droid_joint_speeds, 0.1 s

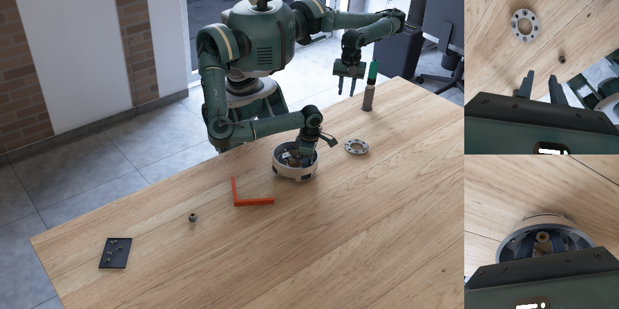R joints 56 29 -72 103 -118 96 31, 418 -94 30, 0 0 -100, 59 -81 0, 30. L joints 89 52 -81 133 -85 96 26, 323 171 190, 0 0 -100, -81 -58 0, 30. Torso joints 349. Base. Camera 1379 -1078 1130, -65 45 -61, 58 81 -2

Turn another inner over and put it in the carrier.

[0.01, 0.00, 0.01, 0.01, 0.01, 0.02, 0.00, 0.62, 0.00, 0.00, 0.00, 0.00, 0.00, 0.00, 0.00, 0.72, 0.000, 0.000, 0.000, 0.00]
